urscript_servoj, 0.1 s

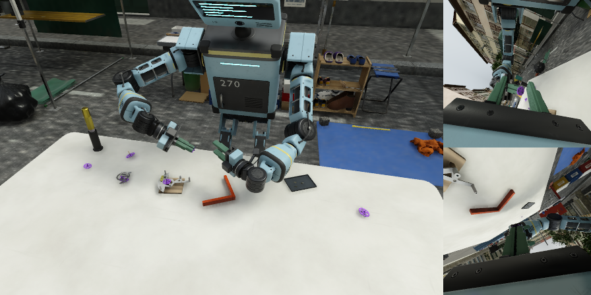R joints 86 55 -77 101 -49 50 -53, 478 -133 166, -3 88 -48, -94 13 31, 2. L joints 73 10 -52 52 140 -93 5, 477 -25 185, -55 -82 15, -22 -2 -97, 42. Torso joints 432. Base. Camera 1318 199 818, -79 -19 -59, -23 97 -1
servoj([1.5084, 0.9647, -1.3519, 1.7557, -0.8586, 0.8684, -0.9261]) # right
rq_move(251) # right
servoj([1.2799, 0.1702, -0.9098, 0.9150, 2.4448, -1.6307, 0.0927]) # left
rq_move(158) # left
set_torso([0.432])
set_base([0.000, 0.000, 0.0000])

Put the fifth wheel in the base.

servoj([1.6806, 0.9417, -1.5047, 1.7224, -1.0519, 0.9286, -0.7187]) # right
rq_move(255) # right
servoj([1.3387, 0.2477, -0.9681, 1.0438, 2.3275, -1.5563, 0.1635]) # left
